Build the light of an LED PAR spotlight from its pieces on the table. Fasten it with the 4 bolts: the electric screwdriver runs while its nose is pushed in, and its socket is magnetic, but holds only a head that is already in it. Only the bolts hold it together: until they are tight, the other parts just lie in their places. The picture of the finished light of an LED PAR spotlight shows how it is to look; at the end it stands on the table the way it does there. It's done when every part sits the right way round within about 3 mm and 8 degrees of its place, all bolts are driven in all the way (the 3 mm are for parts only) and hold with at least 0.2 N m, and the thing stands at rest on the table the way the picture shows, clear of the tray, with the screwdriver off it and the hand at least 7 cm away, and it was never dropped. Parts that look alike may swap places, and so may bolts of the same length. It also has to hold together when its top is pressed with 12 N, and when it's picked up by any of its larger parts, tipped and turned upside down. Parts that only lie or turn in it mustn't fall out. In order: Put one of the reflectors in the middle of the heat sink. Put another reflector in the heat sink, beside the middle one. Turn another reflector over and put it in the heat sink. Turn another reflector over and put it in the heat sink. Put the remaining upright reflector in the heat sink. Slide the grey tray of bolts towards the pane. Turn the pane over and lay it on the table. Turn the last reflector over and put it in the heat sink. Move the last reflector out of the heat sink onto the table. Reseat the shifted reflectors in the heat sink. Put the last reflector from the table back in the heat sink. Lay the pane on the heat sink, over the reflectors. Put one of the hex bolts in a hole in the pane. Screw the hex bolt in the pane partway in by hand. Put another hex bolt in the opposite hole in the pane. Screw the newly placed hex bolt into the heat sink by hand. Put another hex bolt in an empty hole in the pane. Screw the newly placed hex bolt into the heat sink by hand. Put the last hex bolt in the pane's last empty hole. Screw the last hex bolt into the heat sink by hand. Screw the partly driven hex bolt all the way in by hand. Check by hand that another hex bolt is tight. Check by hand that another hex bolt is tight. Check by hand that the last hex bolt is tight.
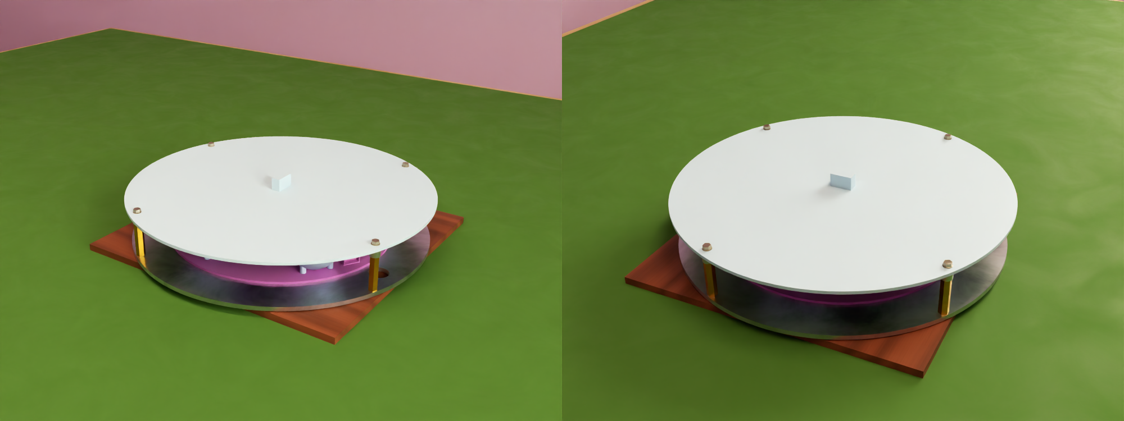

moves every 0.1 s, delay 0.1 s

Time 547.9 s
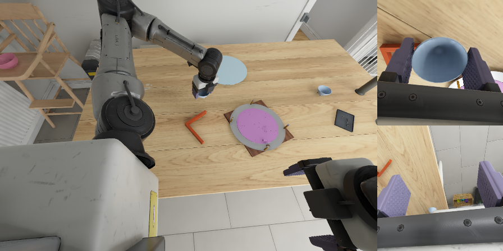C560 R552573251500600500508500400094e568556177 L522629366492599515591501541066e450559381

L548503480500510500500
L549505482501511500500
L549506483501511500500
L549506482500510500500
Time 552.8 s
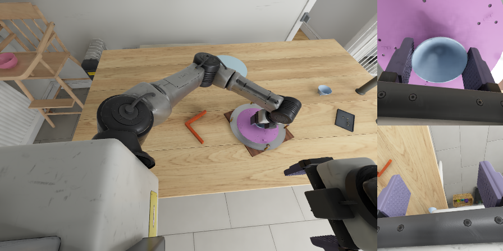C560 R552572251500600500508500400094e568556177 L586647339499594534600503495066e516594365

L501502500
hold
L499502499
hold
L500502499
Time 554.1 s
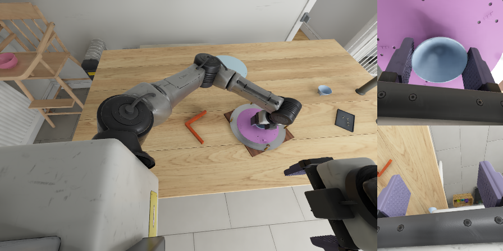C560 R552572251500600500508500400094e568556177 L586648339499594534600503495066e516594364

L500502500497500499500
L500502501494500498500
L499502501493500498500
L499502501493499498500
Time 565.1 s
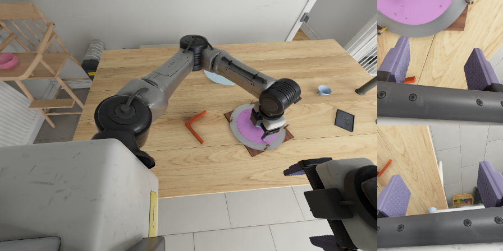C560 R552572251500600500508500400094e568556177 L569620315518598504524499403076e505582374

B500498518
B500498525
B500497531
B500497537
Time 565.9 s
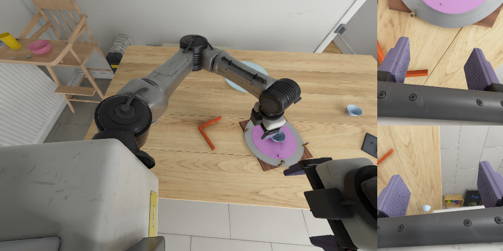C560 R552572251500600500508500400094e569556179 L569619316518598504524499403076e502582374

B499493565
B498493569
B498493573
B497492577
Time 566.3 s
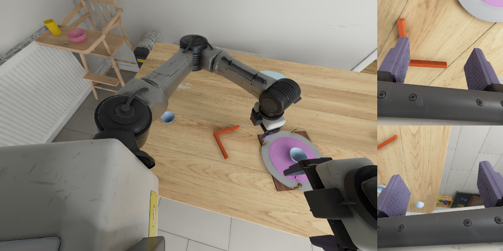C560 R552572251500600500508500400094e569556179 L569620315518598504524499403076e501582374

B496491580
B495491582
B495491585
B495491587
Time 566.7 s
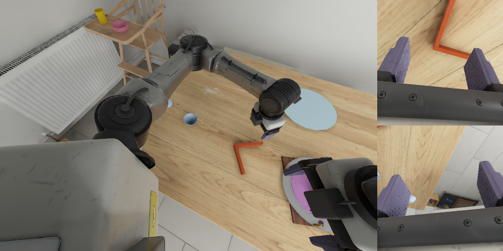C560 R552572251500600500508500400094e569556180 L569620315518598504524499403076e501582374

B494491588
B492492588
B492492589
B492492590
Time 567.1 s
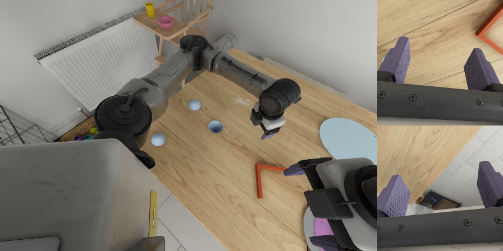C560 R552572251500600500508500400094e569556180 L569619315518598504524499403076e500582374

B491493589
B491494588
B491495586
B491496584
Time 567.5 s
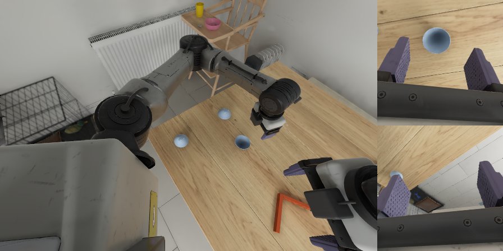C560 R552572251500600500508500400094e569556180 L569620316518598504524499403076e501582374

B491496581
B492496578
B492497575
B493499571
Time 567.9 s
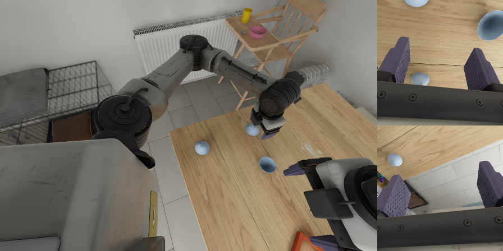C560 R552572251500600500508500400094e569556179 L569620315518598504524499403076e501582374

B493499567
B494499563
B494499557
B495500552
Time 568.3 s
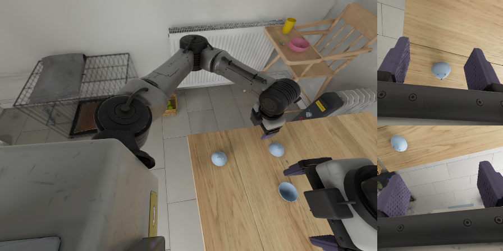C560 R552572251500600500508500400094e569556179 L569620315518598504524499403076e502582374

B496500546
B497500540
B497500534
B497500528
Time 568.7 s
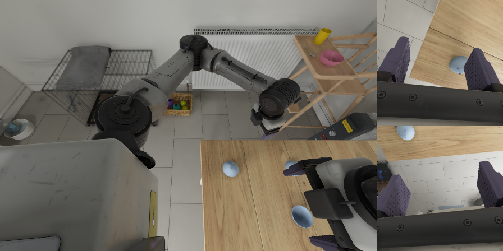C560 R552572251500600500508500400094e568556178 L569620315518598504524499403076e504582374

B498500522
B499501515
B500501508
hold
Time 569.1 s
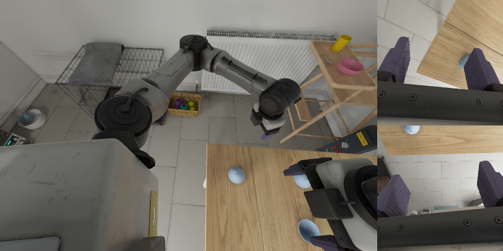C560 R552572251500600500508500400094e568556177 L569620315518598504524499403076e505582373

hold
hold
hold
hold
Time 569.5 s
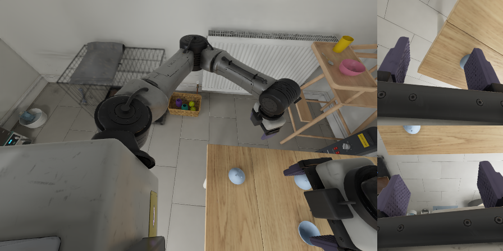C560 R552572251500600500508500400094e568556177 L569620316518598504524499403076e505582373

hold
hold
hold
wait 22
R501502500500501500494
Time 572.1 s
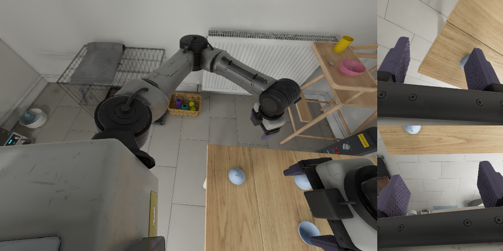C560 R552572251500600500508500400094e568556177 L569620316518598504524499403076e506582373

R505509498500503499500e500496493
R509519497500505498500e499491487
R515529495499508497500e498485482
R519537494499510497500e497486483
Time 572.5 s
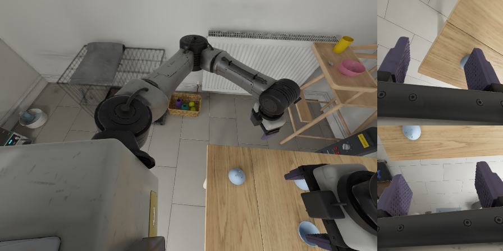C560 R556580250502600499501499400088e567553172 L569620315518598504524499403076e505582373

R521540494499511497500
R521542494499512497500
R520542495499512496500e503518494
R521542494499512496500
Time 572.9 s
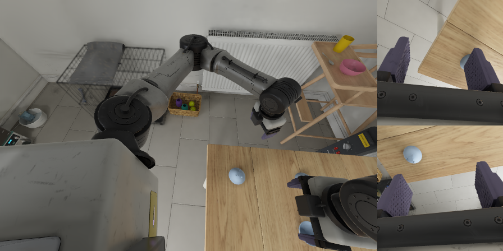C560 R564597248507600496484498401088e568556168 L569619316518598504524499403076e506582373

R521543494500512496500
R521545495500512496500
R520543496499512496500
R521543496499512496500
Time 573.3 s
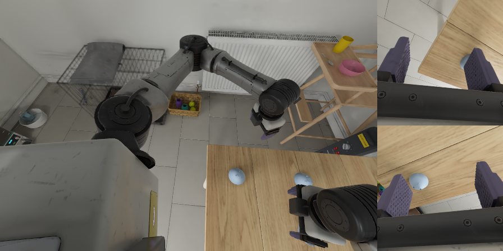C560 R573616246511599494467498406088e568566167 L569620316518598504524499403076e505582373

R522543495499512496500
R522543494499512496500
R521542494499512496500
R519538494499511497500
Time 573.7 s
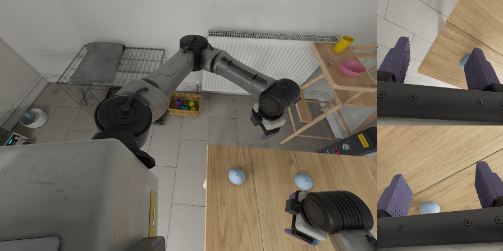C560 R582634244515598490450499413088e568576167 L569620315518598504524499403076e505582373

R515531495500509497500
R511522497500506498500
R506512499500503499500
hold
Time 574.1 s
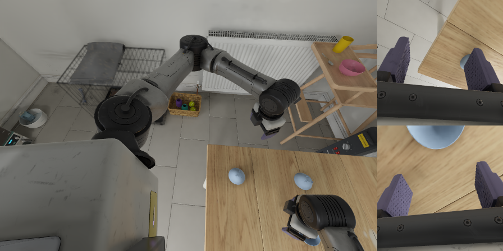C560 R587644242516598488442499418088e567582168 L569620316518598504524499403076e505582373

hold
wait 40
R501500499
R508501493500501500500
R516502486501503501500
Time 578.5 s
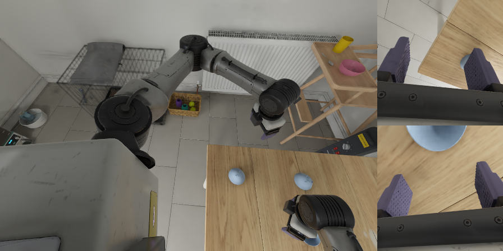C560 R587644242516598488442500418088e567582168 L569620316518598504524499403076e505582373

R524503479502504501500
R527504476502505502500
R522508479
R514511487501502501500
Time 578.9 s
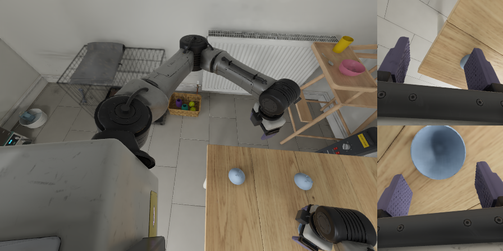C560 R597645233514598489437500422088e567584161 L569620315518598504524499403076e505582373

R506512494
R502510498
R501508500
R500506501
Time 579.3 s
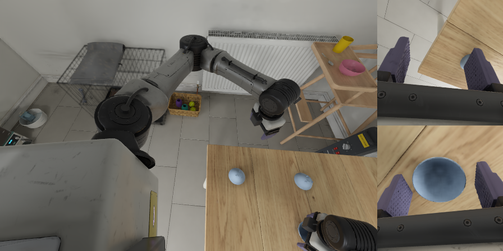C560 R600649231513599490437500423088e566586161 L569620316518598504524499403076e505582373

R500504501
R500503500
R500502500
hold
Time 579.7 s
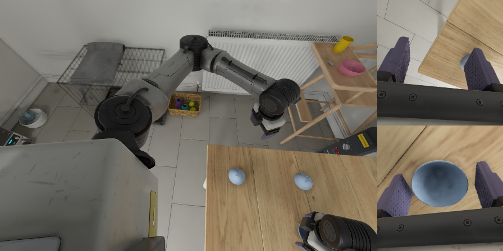C560 R600651231513599490437500423088e566587161 L569620316518598504524499403076e505582373

R500500500500500500467
hold
hold
hold
hold
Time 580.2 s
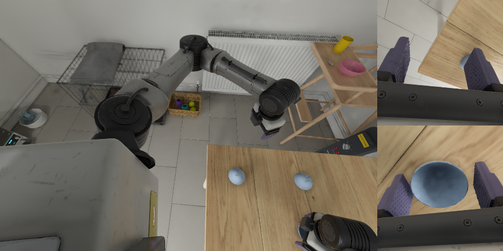C560 R600651231513599490437500423076e566587161 L569620316518598504524499403076e505582373

hold
hold
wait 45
R500499500
R500491500
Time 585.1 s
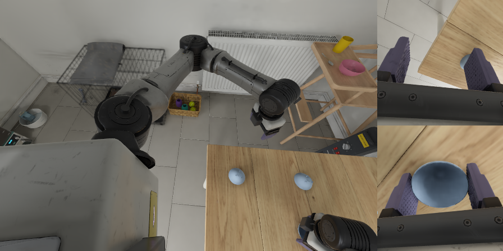C560 R600651231513599490437500423066e566587161 L569620316518598504524499403076e505582373

R500481498500501500500e502486496
R498472488500503500500
R495470476500507500500
R492477463500510501500
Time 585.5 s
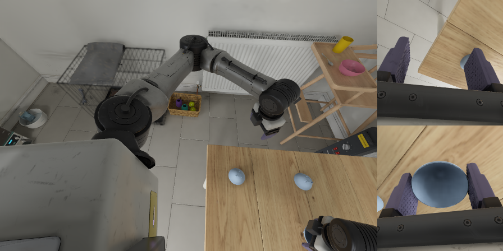C560 R599641226513599489433501426066e566581155 L569620316518598504524499403076e505582373

R490485455500513501500
R488492451501514501500e487493454
R488493451501514501500
R489493451501514501500
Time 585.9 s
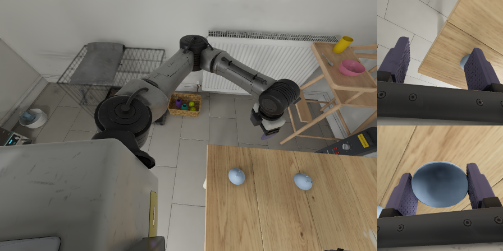C560 R594637207510599488420501440066e561578137 L569620315518598504524499403076e505582373

R489492451500514501500
R487492451500514501500
R487492451500514501500e475493459
R487492451501514501500 Le501502500
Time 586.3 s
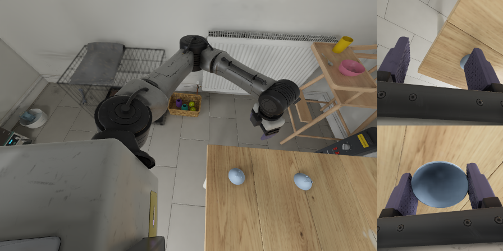C560 R589634187506599487410500457066e552577119 L569621316518598504524499403076e505582373

R488491451501514500500e471492461
R487492451500514501500
R489490451500514501500
R489492451501514501500
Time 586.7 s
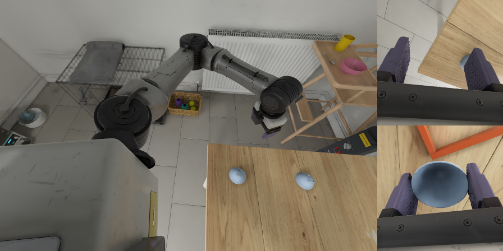C560 R584627166503599488403500476066e539572104 L569618315518598504524499403076e506581373

R489494451501514500500e464494470
R488497450500514500500
R488499450499514501500
R488503450499514501500
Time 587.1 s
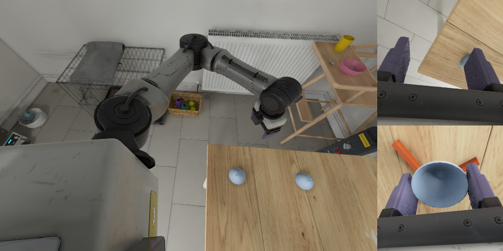C560 R579626146500599488400500496066e523571092 L569618315518598504524499403076e506581373

R488505451499514500500
R488506451499514500500e467497484
R488505452499514500500
R488504453499514500500
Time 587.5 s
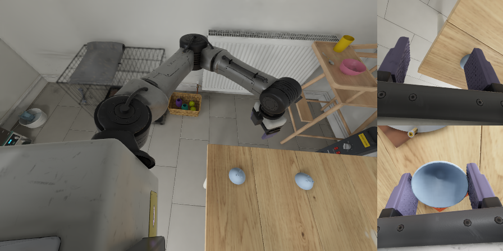C560 R574629126498599487401500516066e509571085 L569619316518598504524499403076e506581373

R486505452499514501500
R486504451499514501500
R487504450499514500500
R488505450499514500500
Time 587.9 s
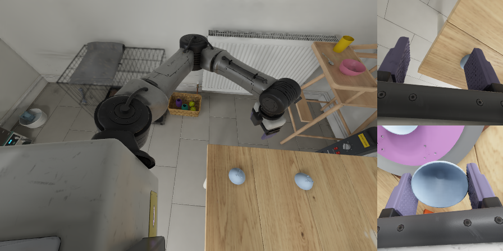C560 R569631105494599487407499536066e497570081 L569619316518598504524499403076e506581373

R488505450499514500500
R488504451499514500500
R488503451498514500500
R488505454498513500500
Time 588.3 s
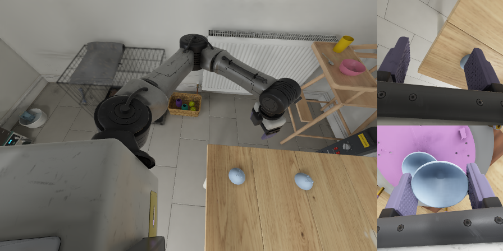C560 R564633085491599487416500554066e488570079 L569619316518598504524499403076e506581373

R490508460499511500500
R493513472499508500500
R497515485499504500500
R499515494
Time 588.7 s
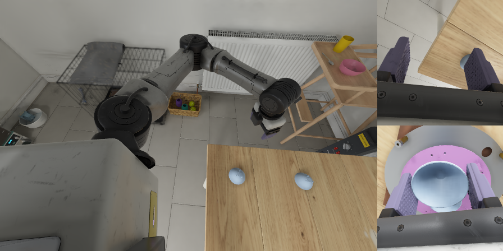C560 R561637072489599487423500564066e486570079 L569619315518598504524499403076e506581373

R499512497500501500500
R499508498
R500506499
R500505500
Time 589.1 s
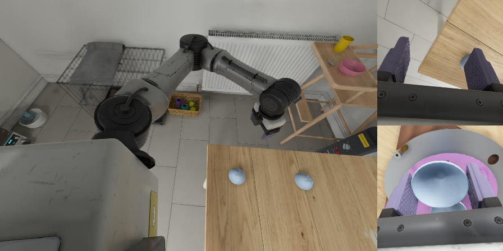C560 R560641071489599487424500565066e487570079 L569619316518598504524499403076e506581373

R501504500
hold
hold
hold
hold
